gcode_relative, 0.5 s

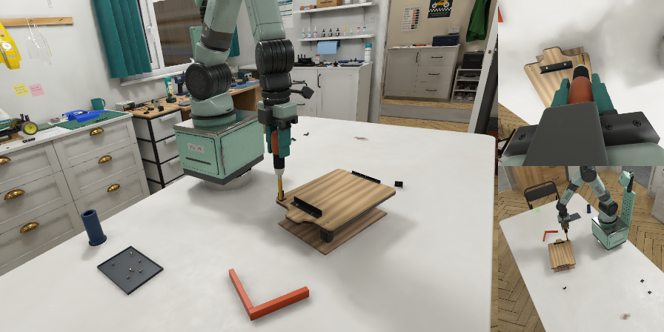R 334 -155 233, 0 0 -100, -95 31 0, 34. Camera 717 -763 517, -57 71 -41, 80 59 -8

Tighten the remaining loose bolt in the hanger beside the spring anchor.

G91 G1 X0.0 Y-0.8 Z6.1 A0.0 B0.0 C0.0 S0.4
